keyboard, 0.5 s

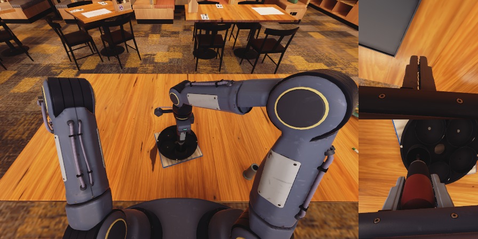R 10 532 363, -1 100 0, -16 0 99, 37. L -438 661 315, 10 95 -28, 96 -2 27, 2. Base. Head 0 50. Camera 729, 0 77 64, 100 0 0

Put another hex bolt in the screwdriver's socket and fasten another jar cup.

R> d1 x36 L> d95 r17 w10 k19 q31 l12 x2
